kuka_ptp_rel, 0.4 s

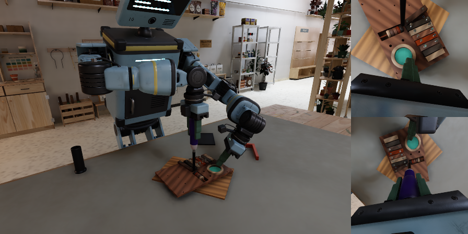R joints 106 15 -91 87 -95 88 -14, 497 -28 185, 0 0 -100, 100 -7 0, 34. L joints 79 12 -63 50 86 -89 -100, 533 73 44, -34 -41 -85, -76 64 0, 0. Torso joints 456. Base. Camera 1022 -445 472, -80 51 -31, 55 83 -3

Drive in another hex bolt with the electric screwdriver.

R: GRIP(20.2)
L: GRIP(0.2)
